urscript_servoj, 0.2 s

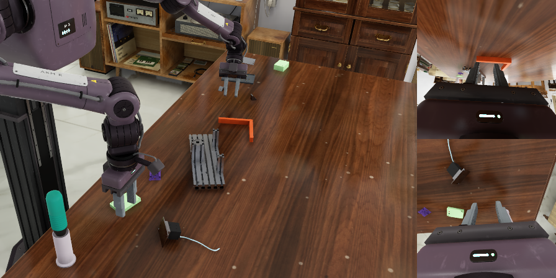R joints 94 59 -111 102 -72 -2 -47, 458 -304 169, -1 0 -100, 0 -100 0, 41. L joints 59 56 -116 25 -34 79 13, 441 531 76, 18 -68 -71, 97 25 0, 32. Torso joints 801. Base. Camera 898 -979 873, -28 79 -54, 93 36 4
servoj([1.6368, 1.0212, -1.9392, 1.7794, -1.2614, -0.0306, -0.8237]) # right
rq_move(161) # right
servoj([1.0308, 0.9790, -2.0222, 0.4406, -0.5978, 1.3833, 0.2200]) # left
rq_move(182) # left
set_torso([0.801])
set_base([0.000, 0.000, 0.0000])

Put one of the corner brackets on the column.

servoj([1.6406, 1.0257, -1.9371, 1.7952, -1.2634, -0.0394, -0.8132]) # right
servoj([1.0209, 0.9782, -2.0200, 0.4287, -0.5867, 1.3952, 0.2239]) # left
set_base([-0.020, 0.035, -0.0006])
